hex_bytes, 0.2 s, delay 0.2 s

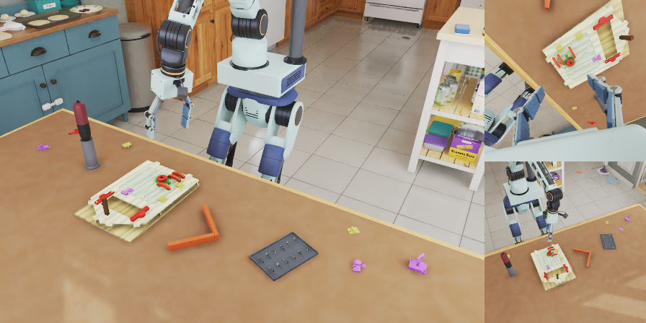R -211 575 1069, -17 98 12, -75 -5 -66, 102. Base. Camera 773, 0 54 84, 100 0 0

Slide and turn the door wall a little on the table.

86687093A7F07C16B542C800800800
